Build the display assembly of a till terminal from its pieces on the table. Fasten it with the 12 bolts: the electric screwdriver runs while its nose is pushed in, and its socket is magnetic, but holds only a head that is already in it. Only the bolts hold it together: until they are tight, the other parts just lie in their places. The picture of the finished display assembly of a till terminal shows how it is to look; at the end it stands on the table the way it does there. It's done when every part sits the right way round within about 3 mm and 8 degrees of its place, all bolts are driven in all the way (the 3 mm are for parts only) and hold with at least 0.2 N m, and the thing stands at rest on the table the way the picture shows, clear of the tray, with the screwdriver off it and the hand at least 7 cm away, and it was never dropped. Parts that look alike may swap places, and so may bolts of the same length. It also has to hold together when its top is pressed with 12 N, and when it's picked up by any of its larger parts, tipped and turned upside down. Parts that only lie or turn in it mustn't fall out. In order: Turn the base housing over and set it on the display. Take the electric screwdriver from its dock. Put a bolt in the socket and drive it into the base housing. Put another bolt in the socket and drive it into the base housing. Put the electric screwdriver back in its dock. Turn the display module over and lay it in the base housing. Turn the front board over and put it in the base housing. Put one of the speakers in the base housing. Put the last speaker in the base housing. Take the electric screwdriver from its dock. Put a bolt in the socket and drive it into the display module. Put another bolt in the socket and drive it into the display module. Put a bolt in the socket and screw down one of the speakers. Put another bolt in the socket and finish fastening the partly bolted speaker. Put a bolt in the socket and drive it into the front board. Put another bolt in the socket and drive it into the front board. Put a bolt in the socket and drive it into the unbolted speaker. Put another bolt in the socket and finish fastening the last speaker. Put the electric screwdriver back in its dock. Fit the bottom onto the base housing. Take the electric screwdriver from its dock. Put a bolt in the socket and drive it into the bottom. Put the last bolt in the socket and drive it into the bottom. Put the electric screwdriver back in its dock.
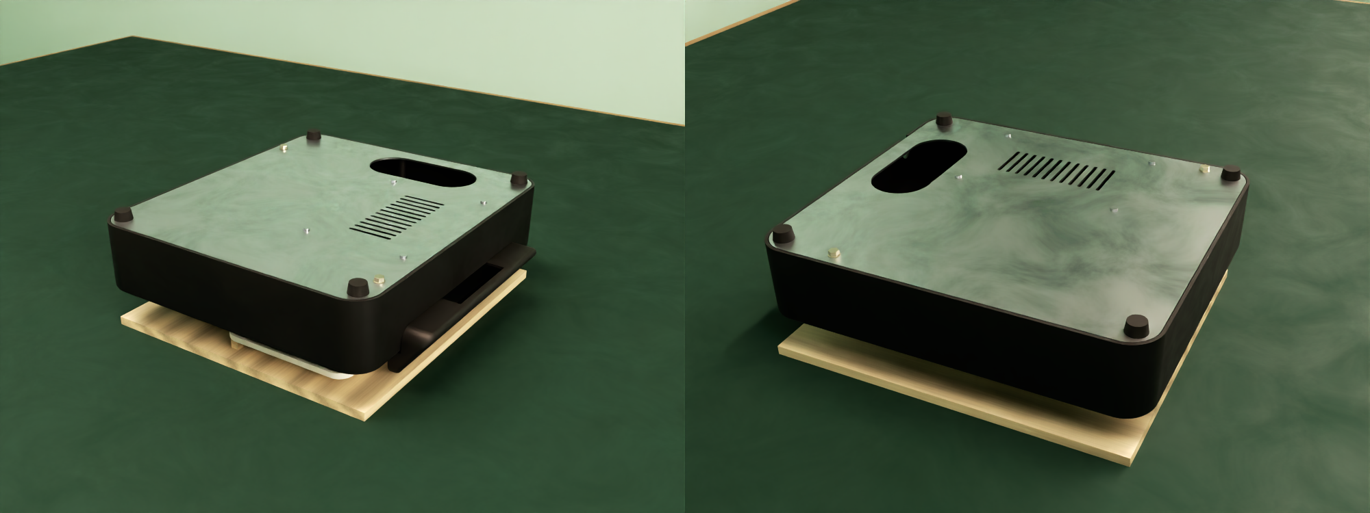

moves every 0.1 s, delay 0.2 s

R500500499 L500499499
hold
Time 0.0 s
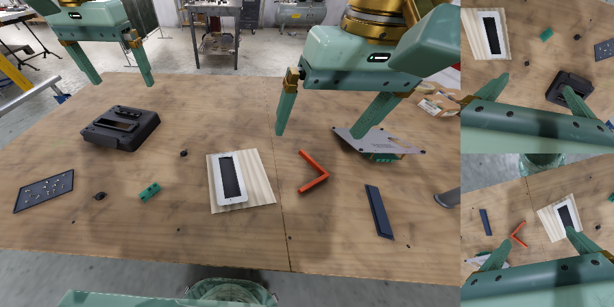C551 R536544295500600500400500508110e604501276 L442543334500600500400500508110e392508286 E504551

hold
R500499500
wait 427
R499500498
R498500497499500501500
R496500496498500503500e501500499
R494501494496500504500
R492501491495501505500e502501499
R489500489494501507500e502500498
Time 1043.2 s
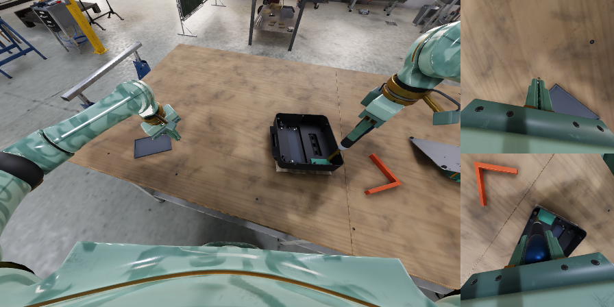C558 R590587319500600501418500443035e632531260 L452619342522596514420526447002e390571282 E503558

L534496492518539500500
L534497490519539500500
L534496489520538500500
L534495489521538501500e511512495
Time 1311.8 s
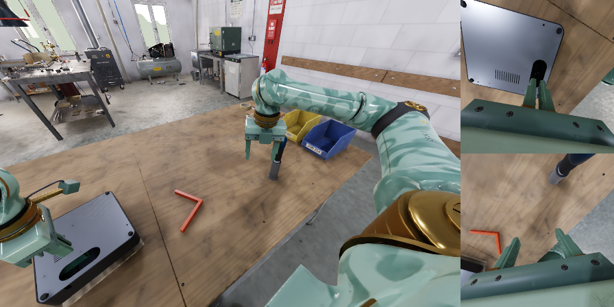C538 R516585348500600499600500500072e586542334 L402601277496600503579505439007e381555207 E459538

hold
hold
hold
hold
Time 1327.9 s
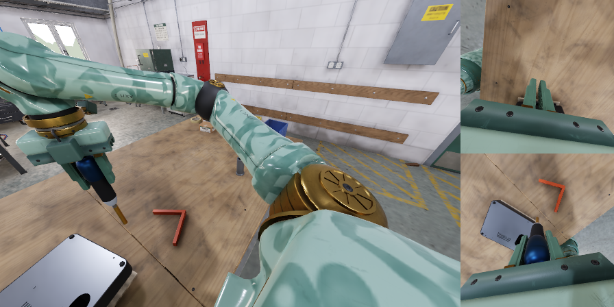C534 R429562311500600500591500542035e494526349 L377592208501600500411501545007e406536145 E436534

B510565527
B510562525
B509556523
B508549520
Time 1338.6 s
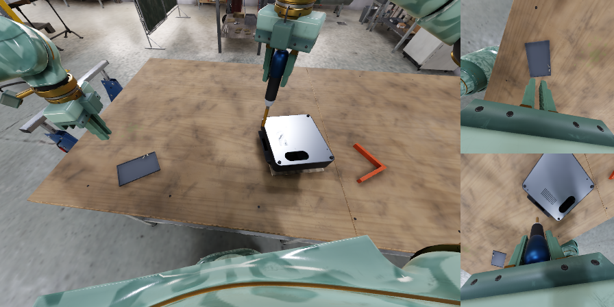C556 R528555339500600500587500450035e591518308 L413584322500600499489501599010e374529261 E491556

L499517504501535500500
L499520505501541500500
L500522506501544500500
L500523507500545500500
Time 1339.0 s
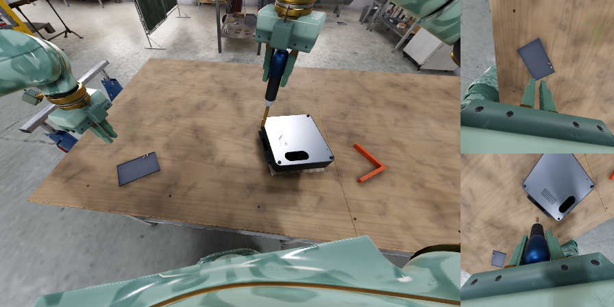C556 R528555339500600500587500450035e591518308 L413591324500600499531501595010e375533262 E491556

L500523507500545500500
L500522506501545499500
L500521506501545499500
L499520506501545500500e504514503
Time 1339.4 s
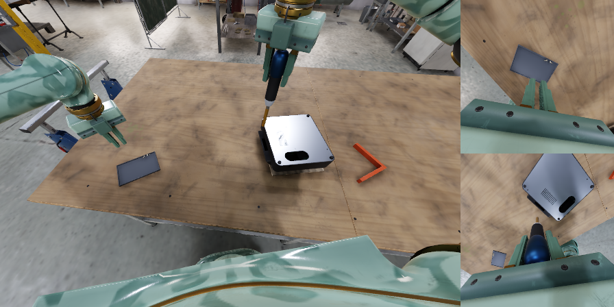C556 R528555339500600500587500450035e591518308 L413601327500600498583501556010e376542265 E491556

L499521506501545500500
L499523506501544500500
L499524506501540500500
L498525505501533500500
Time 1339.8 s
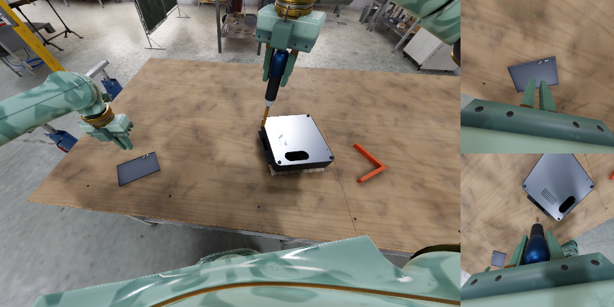C556 R528555339500600500587500450035e591518308 L412610330500600499600500493010e378549266 E491556

L499526503501523500500
L501526501500513500500
L501522500500506500500
L501516500
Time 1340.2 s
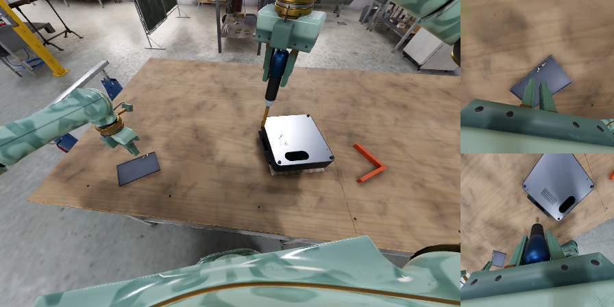C556 R528555339500600500587500450035e591518308 L412621332500600499588500452010e381556267 E491556

L500508500
L500503499
hold
hold
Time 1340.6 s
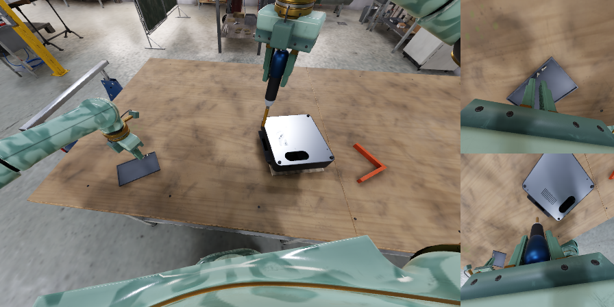C556 R528555339500600500587500450035e591518308 L412627332500600499586500449010e383560267 E491556

hold
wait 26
L501500501502500503500
L502501503504500506500
L503502504505500508500
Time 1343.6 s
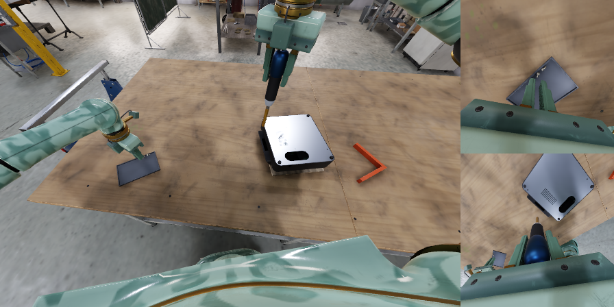C556 R528555339500600500587500450035e591518308 L412627332499600500586501450010e383560267 E491556

L503503504505500509500
L502503503505500508500
L501503501503500505500
L500505499
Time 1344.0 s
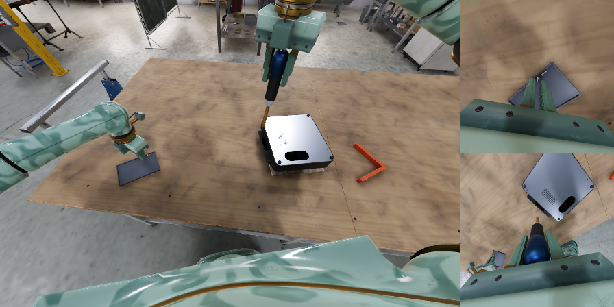C556 R528555339500600500587500450035e591518308 L413629334487599507585514450010e384561268 E491556

L500505499
L500504500
L500503501
hold
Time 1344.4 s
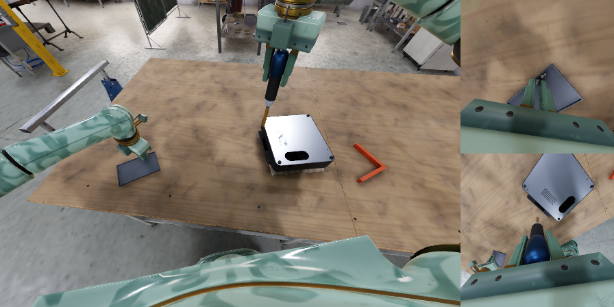C556 R528555339500600500587500450035e591518308 L413631334485598508585518451010e385562269 E491556

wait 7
L500499499500500500497
hold
hold
hold
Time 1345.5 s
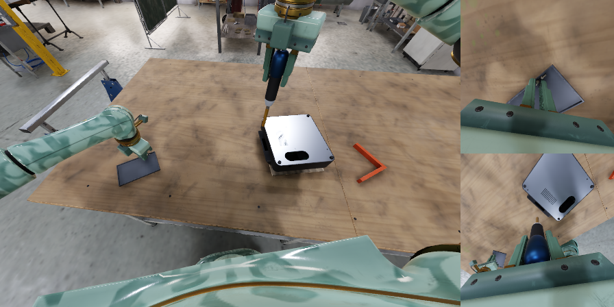C556 R528555339500600500587500450035e591518308 L413631334485598508585518450010e385562269 E491556

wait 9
L500496500
L500493500
L501494498
L502498495
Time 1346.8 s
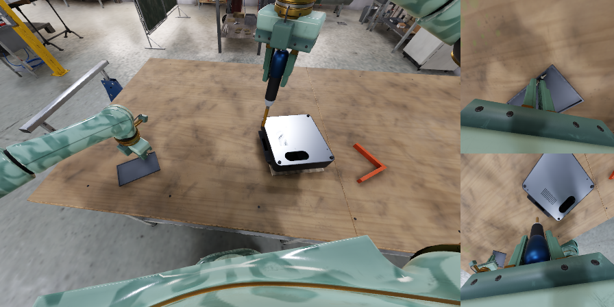C556 R528555339500600500587500450035e591518308 L413630334485598508585518450006e385562269 E491556

L502500493
L502500493
L502502495
L501504497
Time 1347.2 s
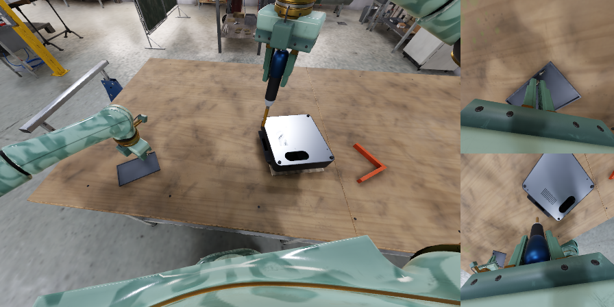C556 R528555339500600500587500450035e591518308 L414630333485598508585518450006e384562268 E491556

L500503498
L500501499
hold
hold
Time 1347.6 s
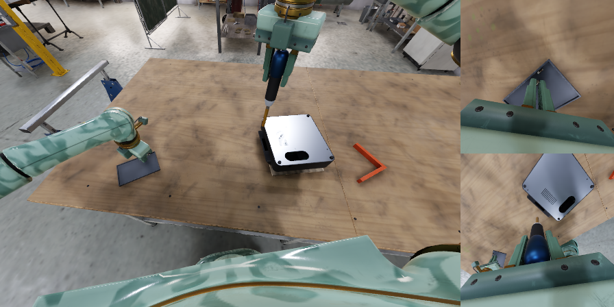C556 R528555339500600500587500450035e591518308 L414631332485598508585518450006e384562267 E491556

hold
hold
hold
hold
L500499499500500500504
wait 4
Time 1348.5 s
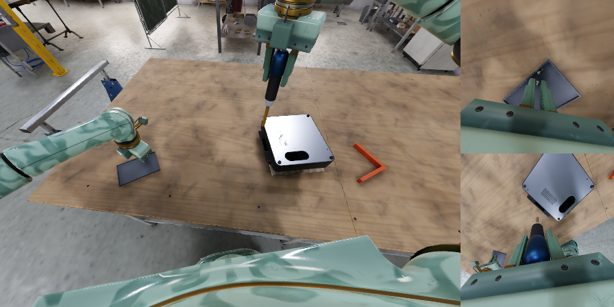C556 R528555339500600500587500450035e591518308 L414631332485598508585517450010e384562267 E491556

hold
L500498499500500500503
L500496499499500498500
L500493498498500495497
L499492497497500493500
L498492496495500491500
L498493497495500492500
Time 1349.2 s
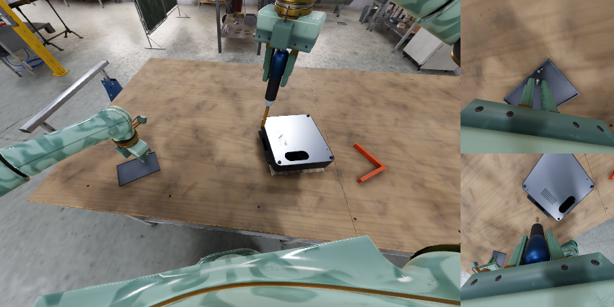C556 R528555339500600500587500450035e591518308 L414630331488599507586514450007e383561267 E491556

L499496498497500494500
hold
hold
L501499499500500499500
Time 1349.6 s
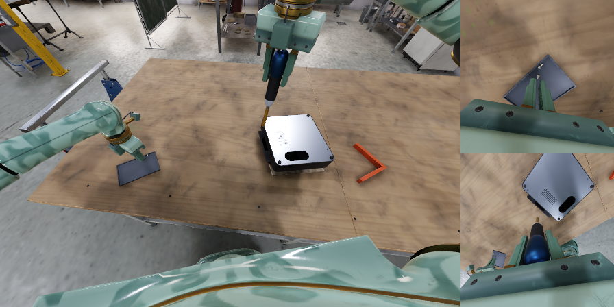C556 R528555339500600500587500450035e591518308 L414627330499600501586502450007e382560266 E491556

hold
hold
hold
hold
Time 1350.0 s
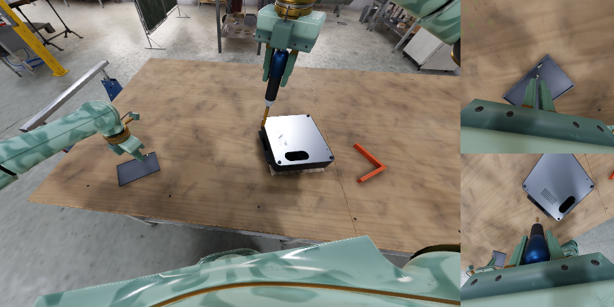C556 R528555339500600500587500450035e591518308 L414627330500600500587500450007e382560266 E491556

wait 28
L500501499
L499503499
L499504499
L499505499
L499505499
L500505499
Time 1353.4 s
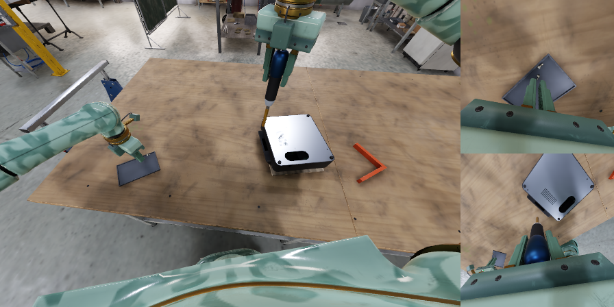C556 R528555339500600500587500450035e591518308 L413628330500600500586500450007e382561266 E491556

L500505499
L500505499
L501504499
hold
